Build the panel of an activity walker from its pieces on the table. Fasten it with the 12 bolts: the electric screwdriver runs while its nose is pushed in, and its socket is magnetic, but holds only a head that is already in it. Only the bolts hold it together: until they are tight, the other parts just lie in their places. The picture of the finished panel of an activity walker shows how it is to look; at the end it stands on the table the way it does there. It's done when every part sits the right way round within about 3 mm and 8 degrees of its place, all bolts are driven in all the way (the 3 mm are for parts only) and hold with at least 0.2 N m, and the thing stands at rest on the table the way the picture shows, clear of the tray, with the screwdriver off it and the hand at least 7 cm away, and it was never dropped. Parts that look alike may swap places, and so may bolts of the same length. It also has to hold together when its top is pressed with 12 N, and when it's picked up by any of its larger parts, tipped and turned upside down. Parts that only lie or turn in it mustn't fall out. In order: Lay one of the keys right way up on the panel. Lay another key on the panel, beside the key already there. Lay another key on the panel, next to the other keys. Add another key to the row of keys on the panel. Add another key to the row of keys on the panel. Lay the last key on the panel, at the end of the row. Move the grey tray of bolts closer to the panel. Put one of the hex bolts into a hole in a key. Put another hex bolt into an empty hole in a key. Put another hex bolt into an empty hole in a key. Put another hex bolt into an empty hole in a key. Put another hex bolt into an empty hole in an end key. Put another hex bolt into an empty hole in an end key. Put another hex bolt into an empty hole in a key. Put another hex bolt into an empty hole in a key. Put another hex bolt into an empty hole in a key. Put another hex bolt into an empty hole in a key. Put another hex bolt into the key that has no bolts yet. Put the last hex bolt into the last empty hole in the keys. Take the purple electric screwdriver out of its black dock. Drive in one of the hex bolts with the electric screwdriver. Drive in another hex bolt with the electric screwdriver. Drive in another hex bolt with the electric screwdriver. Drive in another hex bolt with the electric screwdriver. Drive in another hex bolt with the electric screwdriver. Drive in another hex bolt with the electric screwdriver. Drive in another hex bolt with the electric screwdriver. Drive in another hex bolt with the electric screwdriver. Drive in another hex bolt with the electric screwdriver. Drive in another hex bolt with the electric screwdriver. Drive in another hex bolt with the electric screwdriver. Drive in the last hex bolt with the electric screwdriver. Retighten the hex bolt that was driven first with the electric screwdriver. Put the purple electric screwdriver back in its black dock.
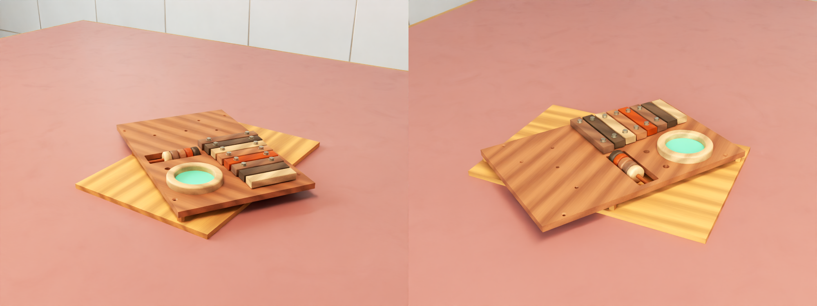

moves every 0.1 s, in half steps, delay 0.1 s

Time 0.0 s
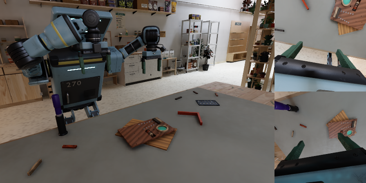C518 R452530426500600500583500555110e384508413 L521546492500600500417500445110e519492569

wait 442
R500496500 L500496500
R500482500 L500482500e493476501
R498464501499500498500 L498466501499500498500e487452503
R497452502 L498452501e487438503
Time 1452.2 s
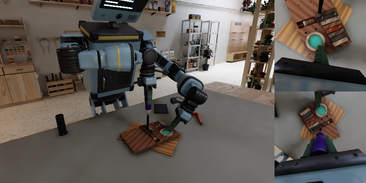C518 R510569421501600500523499403034e435513402 L538607423447584506512501599000e560548496

hold
hold
hold
hold
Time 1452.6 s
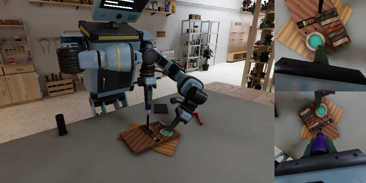C518 R510569421501600500523499403034e435513402 L538607423447584506512501599000e560548496

hold
hold
hold
hold
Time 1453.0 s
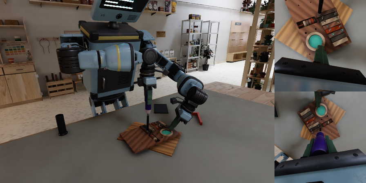C518 R510569421501600500523499403034e435513402 L539607423447584506512501599000e560548496

hold
hold
hold
hold
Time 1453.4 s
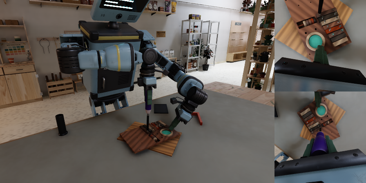C518 R510569421501600500523499403034e435513402 L539607423447584506512501599000e560548496

hold
hold
hold
hold
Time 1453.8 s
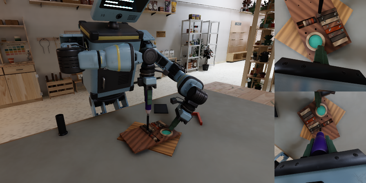C518 R510569421501600500523499403034e435513402 L539607423447584506512501599000e560548496

hold
hold
hold
hold
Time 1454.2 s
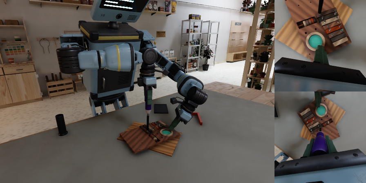C518 R510569421501600500523499403034e435513402 L539607423447584506512501599000e560548496

hold
hold
hold
hold
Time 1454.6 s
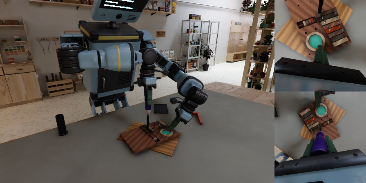C518 R510569421501600500523499403034e435513402 L539607423447584506512501599000e560548496

hold
hold
hold
hold
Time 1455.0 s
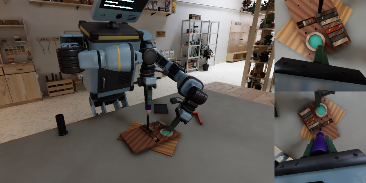C518 R510569421501600500523499403034e435513402 L539607423447584506512501599000e560548496

hold
hold
hold
hold
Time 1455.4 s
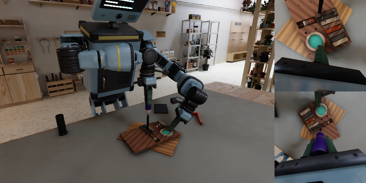C518 R510569421501600500523499403034e435513402 L539607423447584506512501599000e560548496

hold
hold
hold
hold
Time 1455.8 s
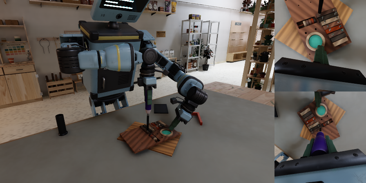C518 R510569421501600500523499403034e435513402 L539607423447584506512501599000e560548496

hold
hold
hold
hold
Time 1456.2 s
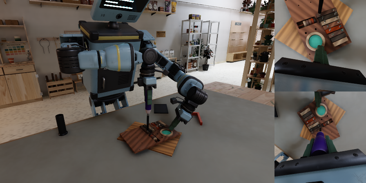C518 R510569421501600500523499403034e435513402 L539607423447584506512501599000e560548496

hold
hold
hold
hold
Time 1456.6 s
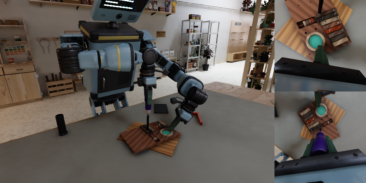C518 R510569421501600500523499403034e435513402 L539607423447584506512501599000e560548496

hold
hold
hold
hold
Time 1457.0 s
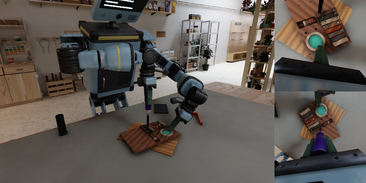C518 R510569421501600500523499403034e435513402 L539607423447584506512501599000e560548496

hold
hold
hold
hold
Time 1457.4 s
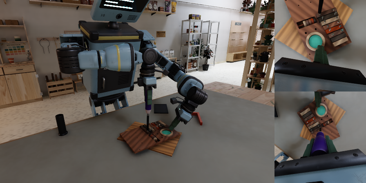C518 R510569421501600500523499403034e435513402 L539607423447584506512501599000e560548496

hold
hold
hold
hold
